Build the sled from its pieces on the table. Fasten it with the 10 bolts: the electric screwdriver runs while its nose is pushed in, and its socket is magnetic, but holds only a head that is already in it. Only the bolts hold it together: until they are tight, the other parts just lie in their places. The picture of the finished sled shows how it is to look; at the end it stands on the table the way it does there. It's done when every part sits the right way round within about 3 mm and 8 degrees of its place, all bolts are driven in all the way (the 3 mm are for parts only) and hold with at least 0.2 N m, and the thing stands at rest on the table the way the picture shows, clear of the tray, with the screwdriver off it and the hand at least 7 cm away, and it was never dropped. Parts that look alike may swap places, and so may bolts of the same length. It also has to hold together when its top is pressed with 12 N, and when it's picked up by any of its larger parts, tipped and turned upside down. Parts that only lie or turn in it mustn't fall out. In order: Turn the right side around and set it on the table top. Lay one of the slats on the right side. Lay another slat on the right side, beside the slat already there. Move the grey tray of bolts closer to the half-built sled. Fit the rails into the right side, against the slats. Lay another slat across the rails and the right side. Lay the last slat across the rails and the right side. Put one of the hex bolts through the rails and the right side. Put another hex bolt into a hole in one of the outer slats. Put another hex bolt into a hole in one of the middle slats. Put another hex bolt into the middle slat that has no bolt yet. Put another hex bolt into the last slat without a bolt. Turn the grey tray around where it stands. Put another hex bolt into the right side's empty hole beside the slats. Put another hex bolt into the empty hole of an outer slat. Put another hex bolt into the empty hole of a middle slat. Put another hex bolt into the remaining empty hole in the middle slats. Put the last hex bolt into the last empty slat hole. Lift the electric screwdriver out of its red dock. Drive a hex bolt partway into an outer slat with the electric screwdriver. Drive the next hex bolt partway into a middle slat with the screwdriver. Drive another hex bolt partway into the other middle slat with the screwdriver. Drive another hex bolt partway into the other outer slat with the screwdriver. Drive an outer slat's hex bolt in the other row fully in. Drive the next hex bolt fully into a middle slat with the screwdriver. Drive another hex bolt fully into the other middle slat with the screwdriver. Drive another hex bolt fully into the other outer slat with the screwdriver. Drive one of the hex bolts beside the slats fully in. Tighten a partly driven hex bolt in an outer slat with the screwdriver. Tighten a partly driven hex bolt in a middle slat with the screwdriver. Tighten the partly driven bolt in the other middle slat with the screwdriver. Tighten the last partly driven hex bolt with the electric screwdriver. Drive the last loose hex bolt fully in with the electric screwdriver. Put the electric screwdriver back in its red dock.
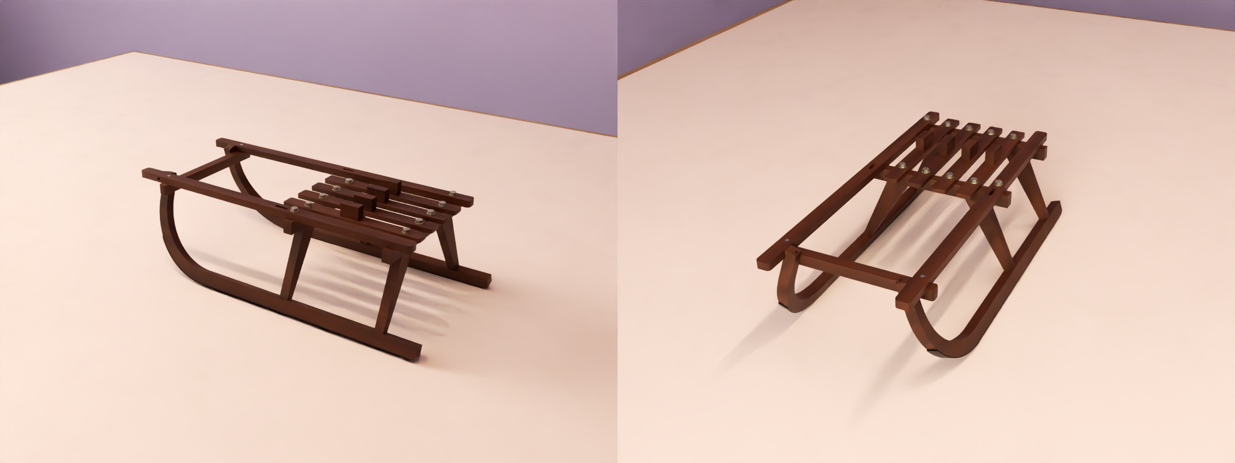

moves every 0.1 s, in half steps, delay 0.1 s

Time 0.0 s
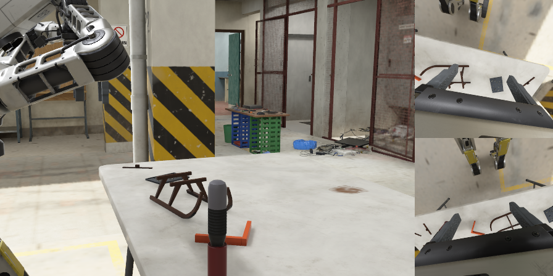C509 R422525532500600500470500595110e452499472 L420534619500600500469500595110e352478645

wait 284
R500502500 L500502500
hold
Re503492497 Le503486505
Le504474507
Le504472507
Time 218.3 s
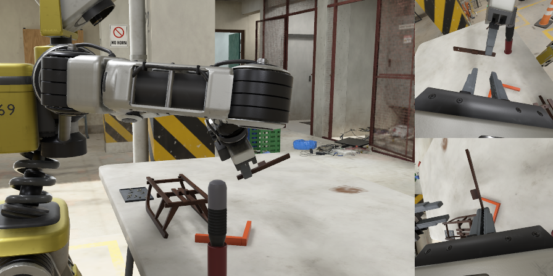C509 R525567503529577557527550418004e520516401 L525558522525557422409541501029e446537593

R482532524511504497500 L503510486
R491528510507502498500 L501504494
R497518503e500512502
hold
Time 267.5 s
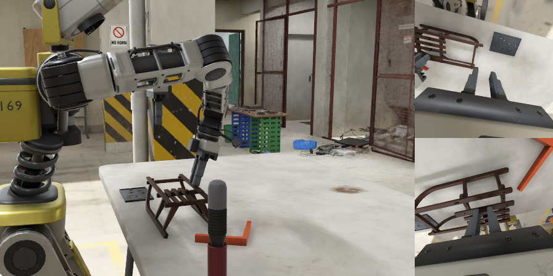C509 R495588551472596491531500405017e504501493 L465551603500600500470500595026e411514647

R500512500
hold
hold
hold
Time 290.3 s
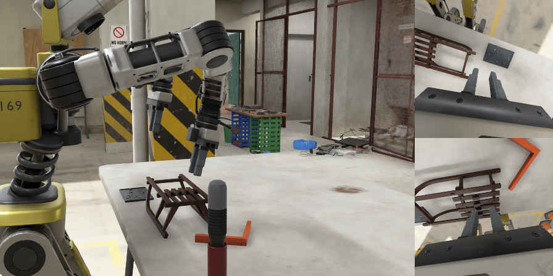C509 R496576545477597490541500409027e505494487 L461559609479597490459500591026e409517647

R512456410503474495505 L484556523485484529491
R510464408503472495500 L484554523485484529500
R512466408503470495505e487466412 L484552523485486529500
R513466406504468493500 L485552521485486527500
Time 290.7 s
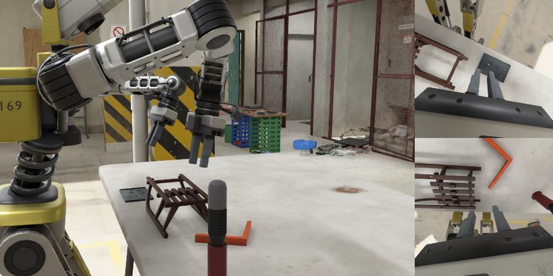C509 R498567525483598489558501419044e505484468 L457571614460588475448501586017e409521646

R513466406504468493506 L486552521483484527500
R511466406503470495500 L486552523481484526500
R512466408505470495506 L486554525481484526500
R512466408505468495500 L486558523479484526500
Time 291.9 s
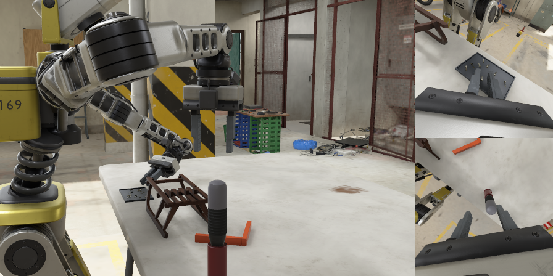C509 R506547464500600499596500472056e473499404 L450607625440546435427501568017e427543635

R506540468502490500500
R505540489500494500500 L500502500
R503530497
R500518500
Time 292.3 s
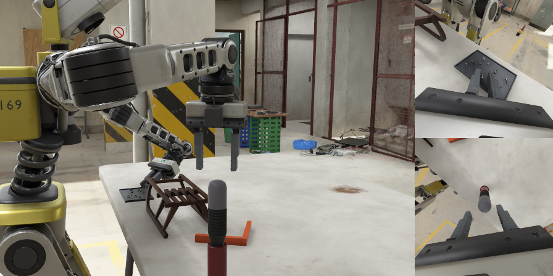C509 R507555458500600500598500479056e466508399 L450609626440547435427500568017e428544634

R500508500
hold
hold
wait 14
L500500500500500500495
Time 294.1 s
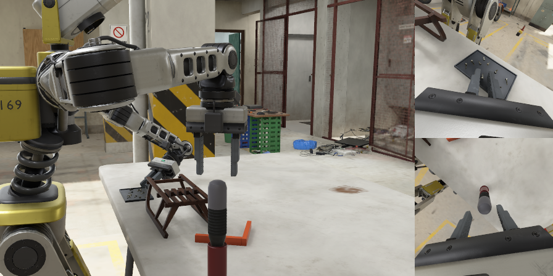C509 R507556458500600500598500479056e466508399 L450609626440547435427500568017e428544634

L500504500500502500500
L500508502500504502500
L500510502
L500512500
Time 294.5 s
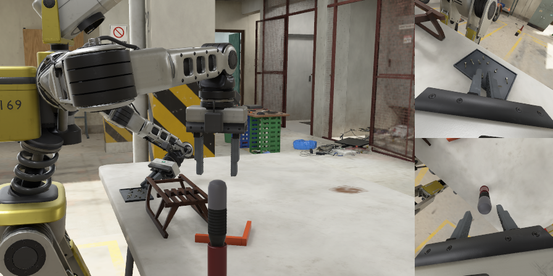C509 R507556458500600500598500479056e466508399 L450610626439546436428500569012e430545633

L497512497
L497510495
L497508497
hold
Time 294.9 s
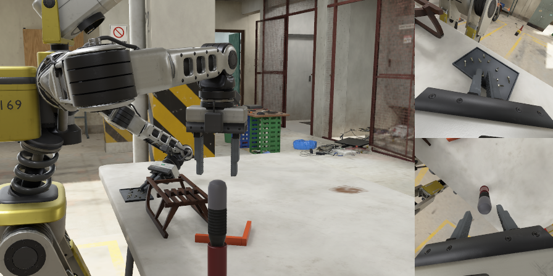C509 R507556458500600500598500479056e466508399 L450612625439546436428500569012e430546632

L498504500
L499504498
L499504498
L500500500
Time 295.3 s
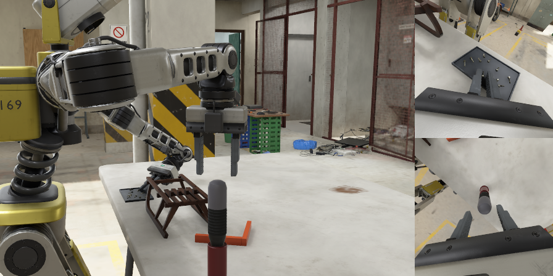C509 R507556458500600500598500479056e466508399 L449613625438546436428500569012e430547632

hold
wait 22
L498502500500500500497
hold
L498502500500500500497
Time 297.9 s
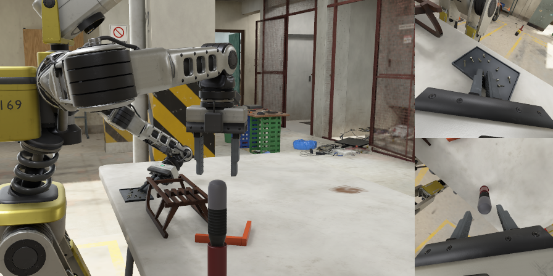C509 R507556458500600500598500479056e466508399 L449613625439546436428500569007e430547632

hold
hold
hold
hold
L500502500
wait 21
L500500500
L500488500500500498500
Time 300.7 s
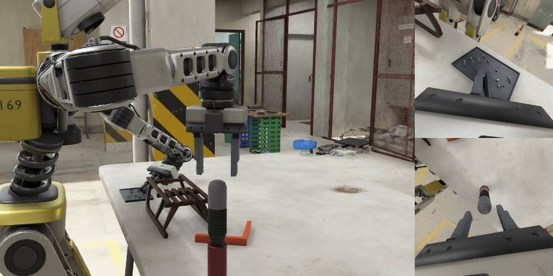C509 R507556458500600500598500479056e466508399 L449613625438546436428500569006e430547632

L500468500502498499500
L500444498508492494500
L504426493511488488500
L511416482516482485500
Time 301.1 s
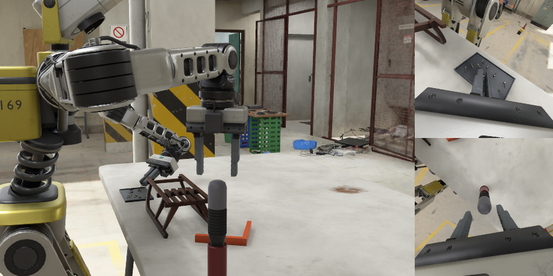C509 R507556458500600500598500479056e466508399 L449602624444553436425500566006e420539640

L518414467518478484500
L526428455520478484500
L534446445522478485500
L541464436522478487500
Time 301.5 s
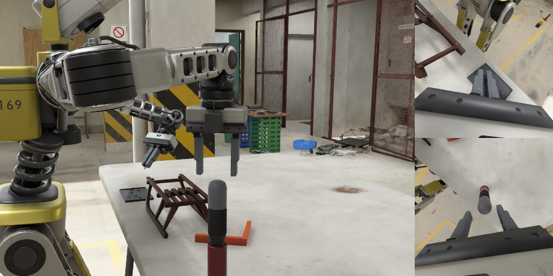C509 R507556458500600500598500479056e466508399 L455586615461569439415500553006e407528645

L543478432522478487500
L543486432524476487500
L543488434526476488500
L543488434525478490500
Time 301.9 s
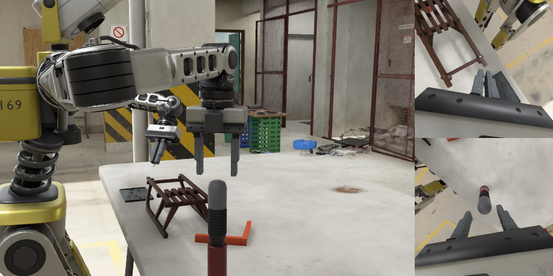C509 R507556458500600500598500479056e466508399 L463582602476581446408499539006e406526646

L543490434525478490500e534498496
L543490436525478492500
L540490438525478492500
L540490438526478494500
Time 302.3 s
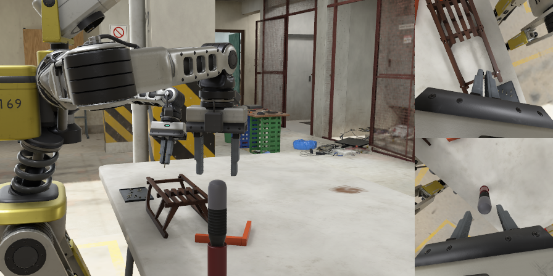C509 R507556458500600500598500479056e466508399 L473580588490591461403499524006e414526645

L542490438528478497500
L543490436528478497500
L543488436528476497500
L543488436527476498500e601492443
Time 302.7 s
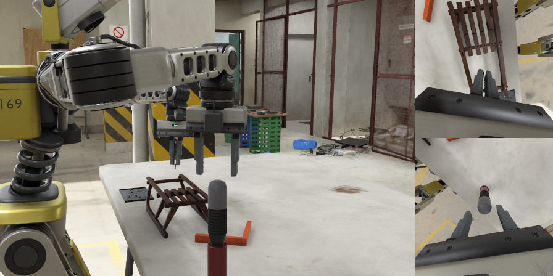C509 R507556458500600500598500479056e466508399 L482578574498598480400499508006e432528639

L543492434527478500500
L546492431527478500500
L546492429527478500500
L549496428526478502500
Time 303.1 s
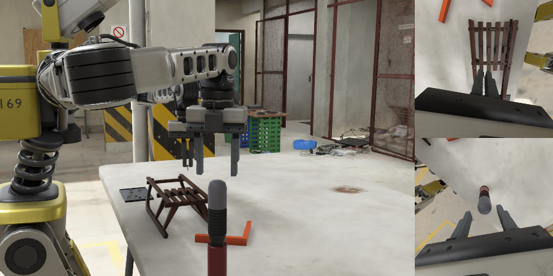C509 R507556458500600500598500479056e466508399 L492576559499600501401499490006e454527623

L547502425526480504500e577466387
L544516431524482504500
L539530442522484503500
L524542463516488504500
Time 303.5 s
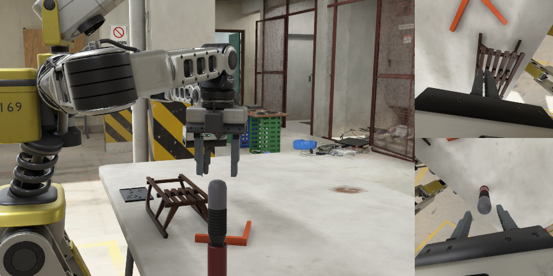C509 R508556458500600500598500479056e466509399 L502578543494598520403499475006e471522599

L510548484510490502500
L503542495
L500530498500500500500
L500516500
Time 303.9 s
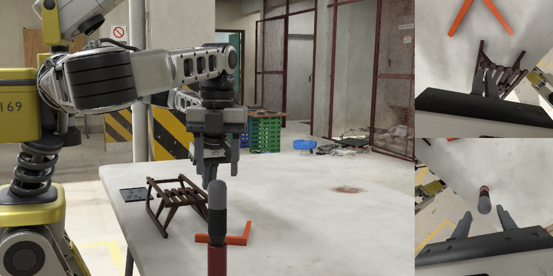C509 R508556458500600500598500479056e466509399 L504587540491596526405499469006e473526587

hold
hold
hold
hold
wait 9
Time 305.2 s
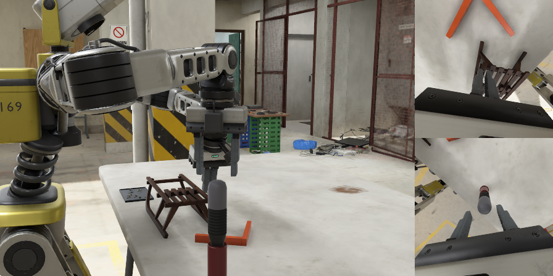C509 R507556458500600500598500479056e466509399 L504588540491596526405499469006e473526587

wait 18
L502502500
L502504500
L500506500
L500506500
hold
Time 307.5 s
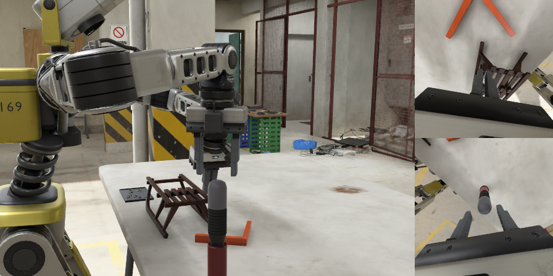C509 R507556458500600500598500479056e466509399 L505589540491596526405499469006e473527587

hold
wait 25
L500502500498498501500
L500504500495496505500
L500504500495498503500
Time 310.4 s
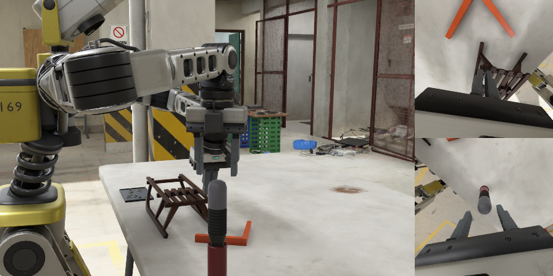C509 R507556458500600500598500479056e466509399 L505590540490596525405498468006e473527587

L500504500
L500504500
L500500500
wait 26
L500500500499500498500
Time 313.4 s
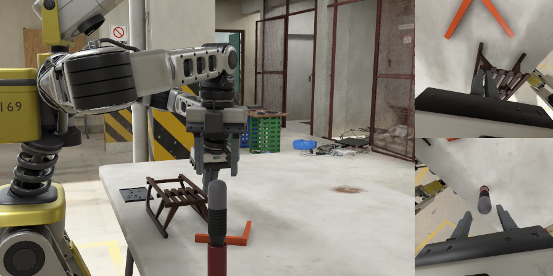C509 R507556458500600500598500479056e466509399 L505590540489597523405497468006e473528588

L500498500497502495500
L500498500497502495500
hold
L500502502
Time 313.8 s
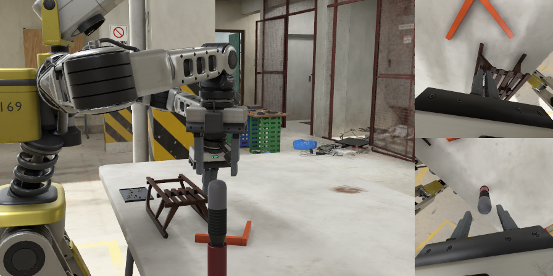C509 R507556458500600500598500479056e466509399 L505590540492597521405499469006e473527589

L500504500
L500504500
L500500500
hold
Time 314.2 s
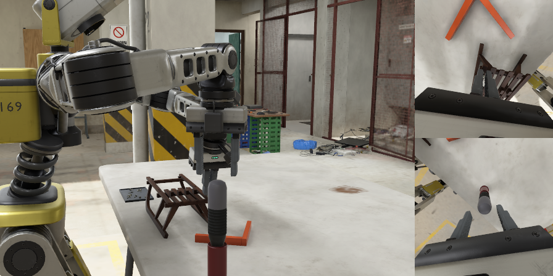C509 R507556458500600500598500479056e466509399 L505590540492597522405499469006e473528589

hold
hold
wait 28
L502498500500500502500
hold
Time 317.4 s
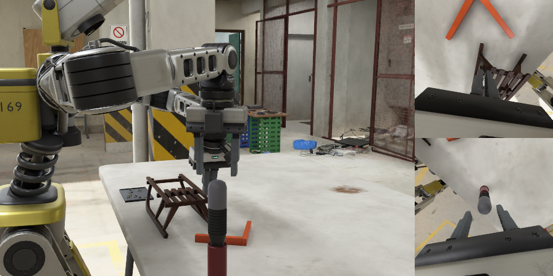C509 R507556458500600500598500479056e466509399 L505590540491597521405498469006e473528589

L500500500
L500504500
hold
L500500500
